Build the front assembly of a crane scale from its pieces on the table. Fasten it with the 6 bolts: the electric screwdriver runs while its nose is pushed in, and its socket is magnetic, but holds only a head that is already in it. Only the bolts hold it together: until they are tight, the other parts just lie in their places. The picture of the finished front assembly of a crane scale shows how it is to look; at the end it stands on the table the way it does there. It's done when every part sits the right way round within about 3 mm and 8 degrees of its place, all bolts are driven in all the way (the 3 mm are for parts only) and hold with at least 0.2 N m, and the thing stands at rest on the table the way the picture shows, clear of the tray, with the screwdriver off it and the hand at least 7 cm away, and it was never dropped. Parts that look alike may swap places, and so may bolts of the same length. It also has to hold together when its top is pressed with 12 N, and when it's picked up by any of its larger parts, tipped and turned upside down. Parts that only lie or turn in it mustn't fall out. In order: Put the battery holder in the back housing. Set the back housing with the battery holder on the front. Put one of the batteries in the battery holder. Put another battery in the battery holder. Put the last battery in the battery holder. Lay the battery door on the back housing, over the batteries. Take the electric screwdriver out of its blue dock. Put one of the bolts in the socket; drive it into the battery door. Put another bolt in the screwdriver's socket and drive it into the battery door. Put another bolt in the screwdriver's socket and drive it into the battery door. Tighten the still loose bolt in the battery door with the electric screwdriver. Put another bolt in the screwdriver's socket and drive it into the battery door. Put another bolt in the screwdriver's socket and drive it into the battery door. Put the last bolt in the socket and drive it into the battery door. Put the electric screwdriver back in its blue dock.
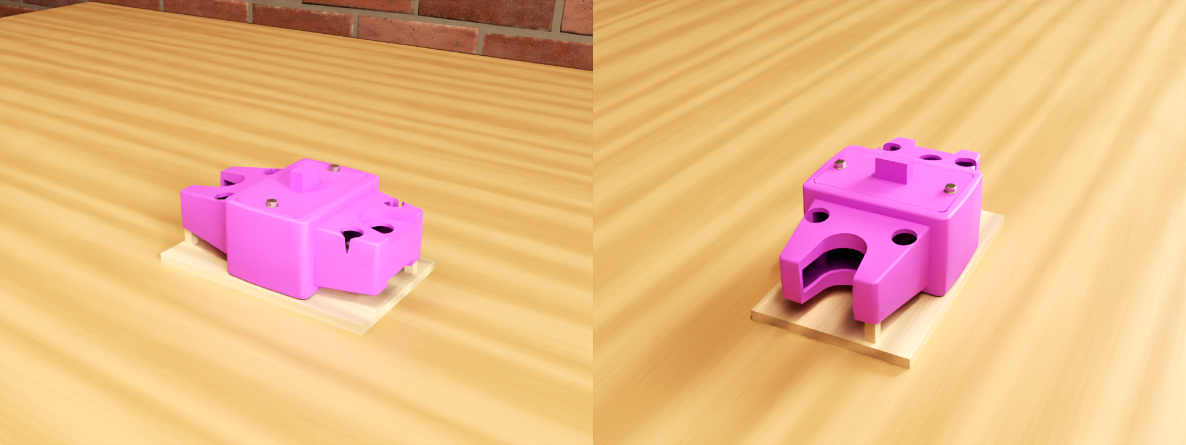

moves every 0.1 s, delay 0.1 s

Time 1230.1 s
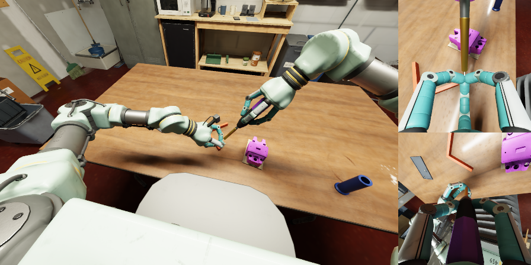C551 R542579331448585498530516406026t500481646i520512646m483511646e623545285 L525613329578562506538460416000t500508632i506496632m494496631e409573324

R500493497t502522488 L500499499t500496498i495503496m505503497
R500498499t502522488 Lt500495497i494504495m506503496
Rt502522488 Li493504495m506504496
Rt502522488 Lt500494496i493505494m507504495
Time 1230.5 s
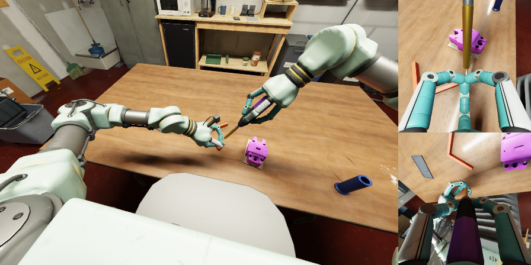C551 R543577330448585498530517406026t500481646i520512646m483511646e623544284 L525613329578562506538461416000t500508632i506496632m494496631e409573324

Rt502522488 Li492505494m508504495
Rt502522488 Lt500493496i491506493m508505494
Rt502522488 Lt500493495i491506492m509505493
Rt502522488 Lt500492495i490506492m510505493
Rt502522488 Lt500492495i489506492m511506492
Rt502522488 Lt500492494i489506491m511506491
Rt502522488 Lt500491494i488507490m512507491
Rt502522488 Lt500491493i487507489m513507490
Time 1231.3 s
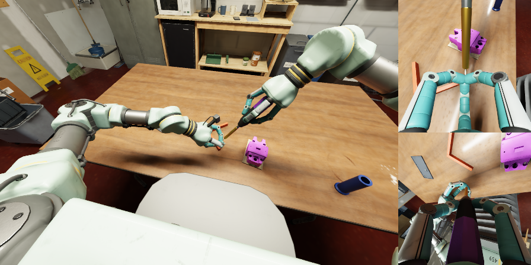C551 R543578330448585498530516406026t500481646i520512646m483511646e623544284 L525613329578562506538461416000t500506632i505497632m494497631e409573324

Rt502522488 Lt500490493m513508489
Rt502522488 Li486508488m514508489
Rt502522488 Lt500489492i485508487m515508488
Rt502522488 Lm515509487
Rt502522488 Lt500488491i484509486m516509486
Rt502522488 Li484509485
Rt502522488 Lt500487490i483509484m517510485
Rt502522488 Li482510484m518510484
Rt502522488 Lt500487489i482510482m518511483
Rt502522488 Lt500486489i481511482m519511483
Rt502522488 Lt500486488i481511481m519511482
Rt502522488 Lt500485488i480511480m520511481
Rt502522488 Lt500485487m520512480
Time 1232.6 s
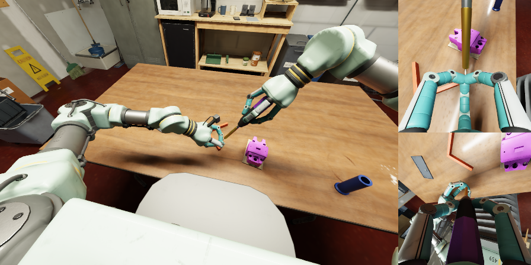C551 R543578330448585498530516406026t500481646i520512646m483511646e623544284 L525613329578562506538461416000t500506632i505497632m494497632e409573324

Rt502522488 Lt500484487i479512479m521512480
Rt502522488 Lt500484486i479512478m521512478
Rt502522488 Li478512477m522513478
Rt502522488 Lt500483486
Rt502522488
Rt502522488
Rt502522488
Rt502522488
Rt502522488
Rt502522488
Rt502522488
Rt502522488
Rt502522488
Rt502522488
Rt502522488
Rt502522488
Rt502522488
Rt502522488
Rt502522488
Rt502522488
Rt502522488
Rt502522488
Rt502522488
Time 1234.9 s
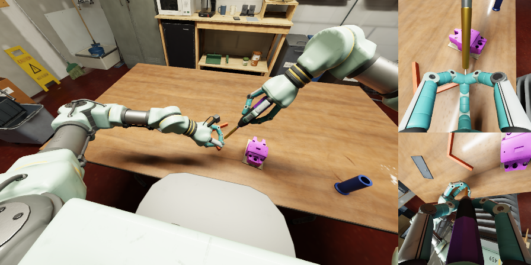C551 R543578330448585498530516406026t500481646i520512646m483511646e623544284 L525613329578562506538461416000t500505632i505497632m494497632e409573324

Rt502522488
Rt502522488
Rt502522488
Rt502522488
Rt502522488
Rt502522488
Rt502522488
Rt502522488
Rt502522488
Rt502522488
